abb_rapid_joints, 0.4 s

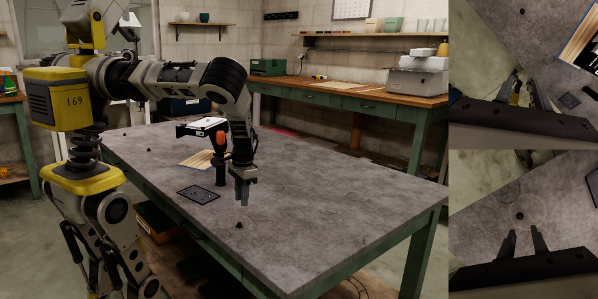R joints 42 99 -83 119 74 -51 56, 238 -438 853, 0 0 -100, 50 86 0, 31. L joints 87 61 -80 114 92 -98 72, 400 260 1053, 0 0 -100, 34 -94 0, 38. Torso joints 471. Base. Camera -549 -944 1336, 76 56 -32, 59 -81 0
T_ROB_R: MoveAbsJ [41.8,99.4,-83.4,119.5,73.8,-51.0,56.3], vmax, fine, tool0;
T_ROB_R: g_MoveTo 31.2;
T_ROB_L: MoveAbsJ [87.4,61.4,-79.6,113.8,92.1,-97.8,72.5], vmax, fine, tool0;
T_ROB_L: g_MoveTo 38.3;
Set_torso [470.8];
Set_base [0.0,0.0,0.0];

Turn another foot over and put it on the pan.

T_ROB_R: MoveAbsJ [40.2,99.6,-85.4,119.0,72.1,-47.7,56.3], vmax, fine, tool0;
